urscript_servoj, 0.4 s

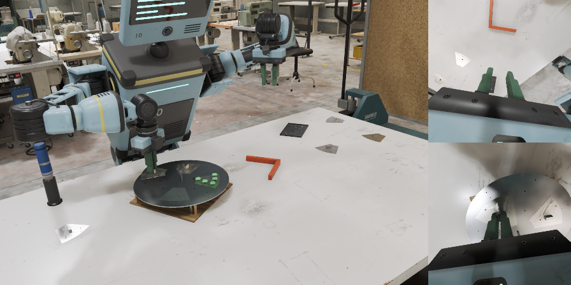R joints 126 48 -94 135 -89 87 59, 367 -173 97, 0 0 -100, -47 88 0, 7. L joints 157 73 -90 127 -61 110 -1, 351 331 287, 1 1 -100, -87 -50 -1, 30. Torso joints 334. Base. Camera 1423 -567 645, -79 47 -39, 53 84 -6
servoj([2.1954, 0.8336, -1.6439, 2.3533, -1.5527, 1.5220, 1.0296]) # right
rq_move(240) # right
servoj([2.7361, 1.2680, -1.5711, 2.2115, -1.0612, 1.9152, -0.0173]) # left
rq_move(186) # left
set_torso([0.334])
set_base([0.000, 0.000, 0.0000])

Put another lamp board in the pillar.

servoj([2.1627, 0.8362, -1.6647, 2.3589, -1.5998, 1.5063, 1.0434]) # right
rq_move(254) # right
servoj([2.7358, 1.2686, -1.5710, 2.2114, -1.0611, 1.9149, -0.0190]) # left
